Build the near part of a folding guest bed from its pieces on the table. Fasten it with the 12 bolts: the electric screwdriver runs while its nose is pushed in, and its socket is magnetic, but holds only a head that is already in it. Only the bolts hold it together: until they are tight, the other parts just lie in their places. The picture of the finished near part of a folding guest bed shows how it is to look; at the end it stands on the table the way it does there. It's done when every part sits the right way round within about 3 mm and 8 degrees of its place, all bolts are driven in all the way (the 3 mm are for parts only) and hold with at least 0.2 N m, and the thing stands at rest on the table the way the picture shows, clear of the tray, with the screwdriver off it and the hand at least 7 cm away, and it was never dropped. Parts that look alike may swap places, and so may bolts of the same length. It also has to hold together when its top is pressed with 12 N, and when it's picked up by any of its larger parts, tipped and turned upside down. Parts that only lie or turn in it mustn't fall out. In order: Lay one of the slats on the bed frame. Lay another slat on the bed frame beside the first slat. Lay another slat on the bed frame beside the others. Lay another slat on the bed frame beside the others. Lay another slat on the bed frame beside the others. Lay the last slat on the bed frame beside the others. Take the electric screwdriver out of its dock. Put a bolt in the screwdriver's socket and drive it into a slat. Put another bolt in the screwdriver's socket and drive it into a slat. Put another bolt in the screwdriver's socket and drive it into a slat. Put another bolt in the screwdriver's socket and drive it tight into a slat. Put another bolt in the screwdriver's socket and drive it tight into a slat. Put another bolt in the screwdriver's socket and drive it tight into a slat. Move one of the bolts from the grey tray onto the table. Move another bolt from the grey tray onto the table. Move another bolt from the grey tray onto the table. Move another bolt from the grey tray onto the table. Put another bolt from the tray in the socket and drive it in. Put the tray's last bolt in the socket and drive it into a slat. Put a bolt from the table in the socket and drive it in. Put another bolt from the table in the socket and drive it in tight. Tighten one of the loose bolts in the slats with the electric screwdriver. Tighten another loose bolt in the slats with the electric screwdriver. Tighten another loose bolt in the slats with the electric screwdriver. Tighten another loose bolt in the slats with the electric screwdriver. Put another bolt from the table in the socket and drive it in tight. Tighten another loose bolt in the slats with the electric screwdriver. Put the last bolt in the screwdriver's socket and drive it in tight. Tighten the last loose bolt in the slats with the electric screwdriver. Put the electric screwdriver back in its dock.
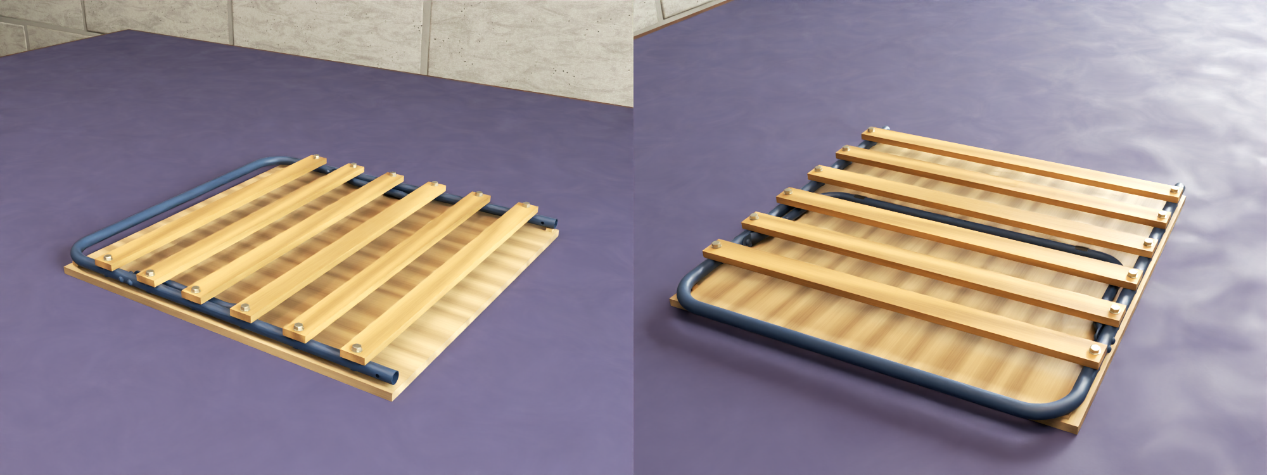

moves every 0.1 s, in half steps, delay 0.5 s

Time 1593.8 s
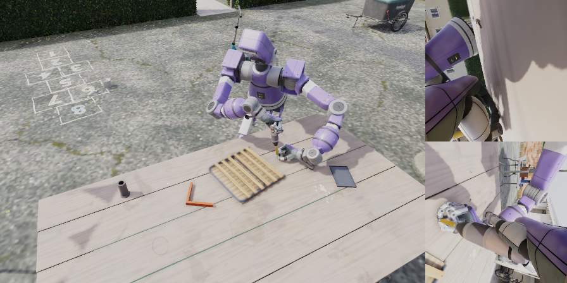C540 R580718516524558422593508535000t571593579i521536583m505538573r488543547e501721587 L586764527411546500500500400000t518458605i519447607m507455563r490457556e664701552

hold
hold
hold
hold
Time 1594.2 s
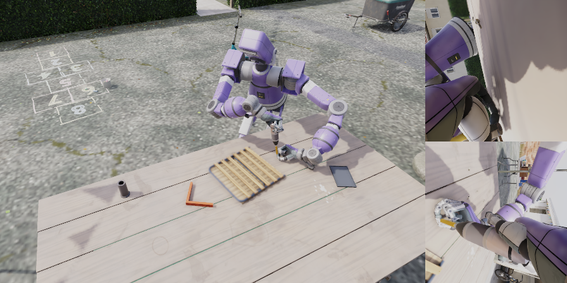C540 R580716514524558422593508535000t571593579i521536583m505538573r488543547e501720586 L586764527411546500500500400000t518458605i519447607m507455563r490457556e664701552

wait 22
R494494501 L504498500t501497498i501504498m500501501
R484486503 L514490502t500500499i500501499m500501504r500501504
R475478508 L524476500t500506501i500496500m499501508r500501505
R469470510503498501500 L529464500t500507501i499494500m499501509r500503507
R461464512 L526454499500498496500t500507501i499494501r500502507
R457456516502496504500 L517442494500494491500t500505501i499496501
R447456523502490508500 L503434492502488481500m500500502
R439462531502486513500 L488432493504480471500
